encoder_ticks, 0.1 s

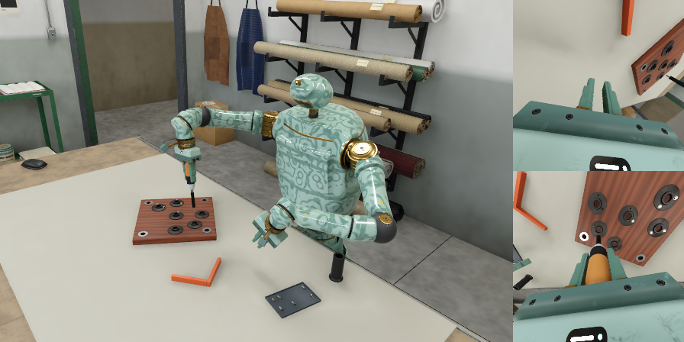R joints 109 44 -83 93 138 -115 89, 551 -209 219, 0 16 -99, 0 -99 -16, 31. L joints 73 49 -65 106 118 -84 84, 500 134 94, -1 -56 -83, 18 -82 55, 16. Torso joints 224. Base. Camera 1249 939 863, -61 -68 -42, -75 66 4
3286,2552,1106,3111,3621,742,3057,31,2883,2605,1313,3260,3392,1095,3006,16,224,0,0,2048

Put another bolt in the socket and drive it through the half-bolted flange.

3278,2551,1095,3031,3596,701,2993,0,2899,2604,1320,3223,3394,986,2758,18,224,0,0,2048
